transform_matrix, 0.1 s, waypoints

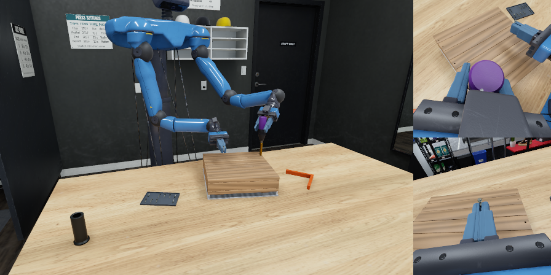R 588 -139 923, 80 -54 -26, -56 -83 0, 2. L 664 59 999, 8 -77 -64, -100 -9 -1, 41. Base. Camera 1286 -963 1317, -67 68 -30, 72 70 -1
right matrix: 0.218 -0.562 0.798 0.588 -0.148 -0.827 -0.542 -0.139 0.965 0.000 -0.264 0.923; gripper: 0.002
left matrix: 0.045 -0.996 0.076 0.664 -0.634 -0.087 -0.769 0.059 0.772 -0.013 -0.635 0.999; gripper: 0.041
base: 0.000 0.000 0.000

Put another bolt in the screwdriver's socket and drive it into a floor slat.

right matrix: 0.218 -0.562 0.798 0.588 -0.149 -0.827 -0.542 -0.139 0.964 0.000 -0.264 0.923; gripper: 0.003
left matrix: 0.045 -0.996 0.077 0.660 -0.638 -0.088 -0.765 0.045 0.769 -0.015 -0.639 1.019; gripper: 0.031
